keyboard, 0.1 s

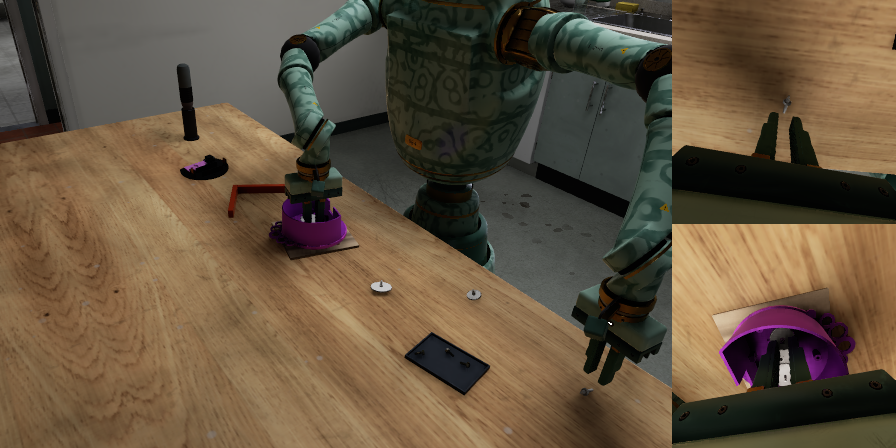R -35 605 1000, 0 100 1, -93 0 -36, 13. L 410 603 590, 0 100 0, -47 0 88, 16. Base. Camera 649, 1 52 86, 100 -2 0

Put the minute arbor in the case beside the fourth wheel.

R> r13 L> a1 f9
